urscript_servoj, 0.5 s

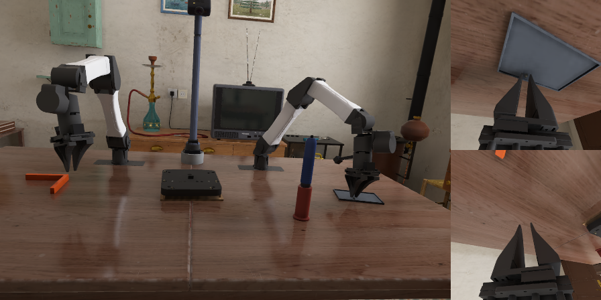R joints -7 28 73 68 78 -48, 471 -343 103, 21 19 -96, -68 74 -1, 18. L joints -37 33 84 52 82 -34, 399 553 21, 24 1 -97, -3 100 0, 13. Camera 1360 -9 386, -97 11 -23, 10 99 7
servoj([-0.1157, 0.4812, 1.2798, 1.1837, 1.3554, -0.8397]) # right
rq_move(193) # right
servoj([-0.6401, 0.5742, 1.4652, 0.8997, 1.4290, -0.5982]) # left
rq_move(210) # left

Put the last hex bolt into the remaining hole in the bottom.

servoj([-0.6345, 0.5994, 1.4442, 0.9166, 1.4508, -0.5806]) # left
